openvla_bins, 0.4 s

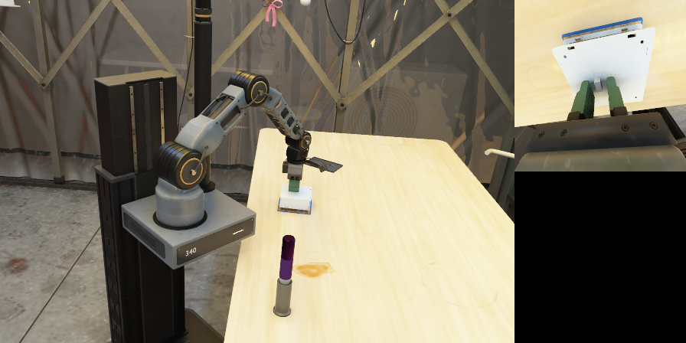R 137 56 1790, -5 91 41, -12 41 -90, 24. Base. Camera 1613, 5 -91 -41

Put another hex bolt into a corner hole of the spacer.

129 121 125 128 128 128 64 128 128 128
